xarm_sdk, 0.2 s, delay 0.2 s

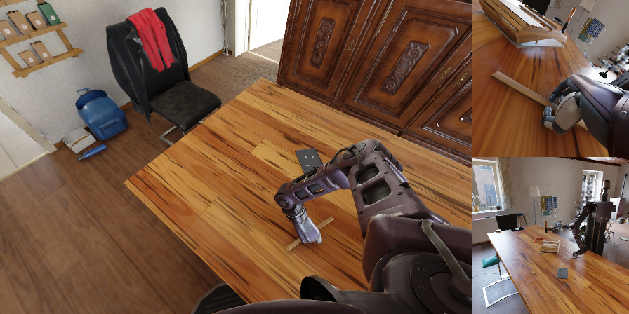R 270 -322 -2, 0 -25 -97, -96 -26 7, 4, tips 15 27 90, 15 49 91, 6 37 53, -8 35 48, -18 34 44. Base. Head -14 53. Camera 122 -20 736, 58 -14 -80, -24 -97 0
arm.set_servo_cartesian([270.3, -321.9, -1.9, 175.9, -13.9, -73.7])
arm.set_gripper_position(44)
arm.move_thumb(14.7, 26.6, 89.7)
arm.move_index(15.3, 49.3, 91.2)
arm.move_middle(5.6, 37.3, 53.3)
arm.move_ring(-8.2, 34.6, 47.7)
arm.move_little(-17.8, 33.8, 43.5)
base.move(0.0, 0.0, 0.0)
head.move(-13.9, 53.1)

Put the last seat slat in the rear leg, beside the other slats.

arm.set_servo_cartesian([269.8, -322.2, 9.7, 175.8, -13.9, -73.7])
arm.set_gripper_position(4)
arm.move_thumb(15.5, 31.7, 87.6)
arm.move_index(16.3, 43.4, 88.7)
arm.move_middle(5.7, 38.1, 52.4)
arm.move_ring(-9.1, 36.1, 46.5)
arm.move_little(-17.6, 34.0, 43.4)
